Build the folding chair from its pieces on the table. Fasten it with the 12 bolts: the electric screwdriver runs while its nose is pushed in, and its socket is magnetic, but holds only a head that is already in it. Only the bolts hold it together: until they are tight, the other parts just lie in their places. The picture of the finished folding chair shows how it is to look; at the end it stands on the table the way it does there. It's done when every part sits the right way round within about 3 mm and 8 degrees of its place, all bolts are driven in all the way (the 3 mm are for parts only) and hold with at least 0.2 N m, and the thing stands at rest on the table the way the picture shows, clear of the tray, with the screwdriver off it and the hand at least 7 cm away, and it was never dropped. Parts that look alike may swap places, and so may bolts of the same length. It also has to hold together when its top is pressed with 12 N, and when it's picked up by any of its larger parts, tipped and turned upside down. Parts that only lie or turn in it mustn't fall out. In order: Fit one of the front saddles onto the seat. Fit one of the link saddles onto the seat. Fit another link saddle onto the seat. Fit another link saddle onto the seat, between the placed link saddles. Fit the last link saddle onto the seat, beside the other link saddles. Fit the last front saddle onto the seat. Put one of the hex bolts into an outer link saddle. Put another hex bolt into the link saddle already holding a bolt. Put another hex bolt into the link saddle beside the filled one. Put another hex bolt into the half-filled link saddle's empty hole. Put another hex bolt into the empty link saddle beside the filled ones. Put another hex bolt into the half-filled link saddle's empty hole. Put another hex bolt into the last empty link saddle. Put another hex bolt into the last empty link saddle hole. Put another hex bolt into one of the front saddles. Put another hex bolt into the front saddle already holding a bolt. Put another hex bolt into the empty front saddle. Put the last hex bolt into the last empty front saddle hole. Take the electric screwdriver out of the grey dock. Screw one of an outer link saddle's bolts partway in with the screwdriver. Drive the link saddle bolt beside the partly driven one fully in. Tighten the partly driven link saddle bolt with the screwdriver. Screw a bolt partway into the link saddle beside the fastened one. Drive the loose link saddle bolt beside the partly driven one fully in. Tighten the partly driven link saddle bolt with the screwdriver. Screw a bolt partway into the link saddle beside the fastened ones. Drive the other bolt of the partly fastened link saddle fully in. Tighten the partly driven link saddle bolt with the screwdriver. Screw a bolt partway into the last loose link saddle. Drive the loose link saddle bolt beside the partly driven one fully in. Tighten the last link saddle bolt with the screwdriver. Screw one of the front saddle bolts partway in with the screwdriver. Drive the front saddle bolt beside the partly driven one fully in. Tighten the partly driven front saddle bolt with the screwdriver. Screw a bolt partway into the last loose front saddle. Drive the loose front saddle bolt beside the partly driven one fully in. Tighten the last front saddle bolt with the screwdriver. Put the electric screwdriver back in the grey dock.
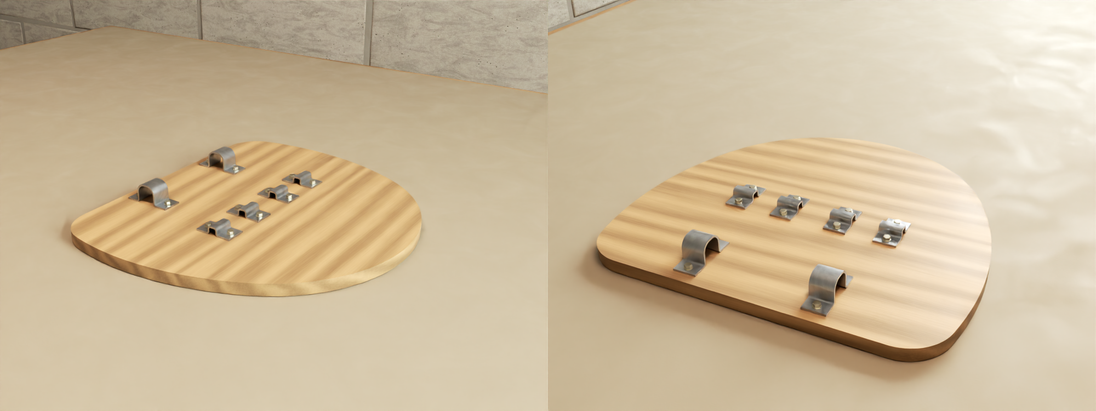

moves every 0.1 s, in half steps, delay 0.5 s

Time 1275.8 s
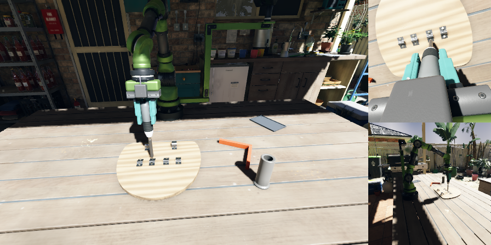C527 R468562370500599484400500501032e475476451

R502498483500504500500
R503498473500506500500
R502500470500508500500
R503504479500506500500
R501504490
R500502497
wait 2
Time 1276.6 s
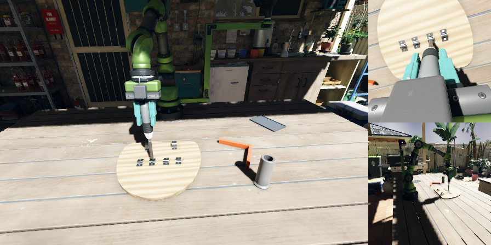C527 R469562366499599484400500504032e475478447

hold
hold
hold
R500498500500502500500
hold
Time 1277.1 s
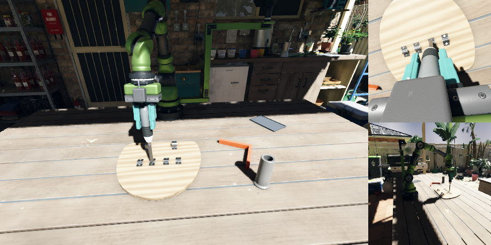C527 R469563364499599484400500506032e475479446

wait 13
R499502502
R497508503
R499510502
R500508500
R500504500
R500504500
R500502500
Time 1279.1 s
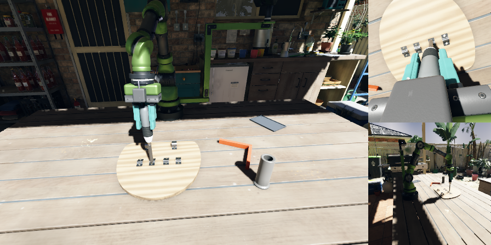C527 R469564364499599484400500507032e475479446

R503502500
R502502501
R500500503
hold
R497500503
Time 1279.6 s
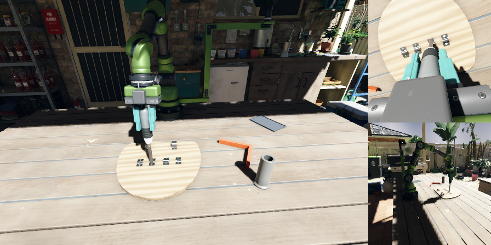C527 R469565364499599484400500507032e475479445

R497500500
R498500499500500500500
hold
R500500497
hold
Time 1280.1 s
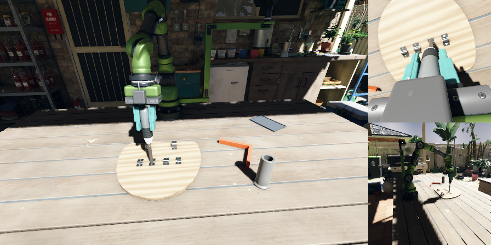C527 R469564364499599483400500507032e475479446

R500500500
R502500501
hold
hold
hold
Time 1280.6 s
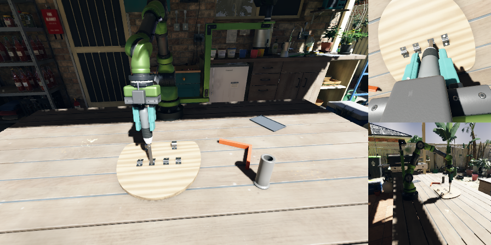C527 R468565364499599483400500507032e475479445

hold
hold
R500502500
R499506502
R499508502
